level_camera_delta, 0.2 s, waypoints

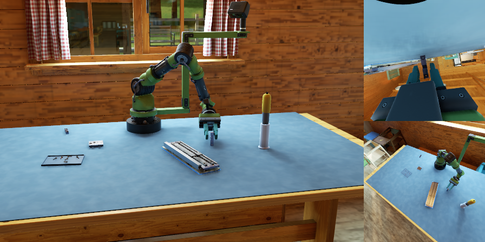R 129 531 1616, 3 42 -91, 100 0 3, 29. Camera 570, 0 28 96, 100 0 0

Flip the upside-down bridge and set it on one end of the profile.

R500500500500500500471
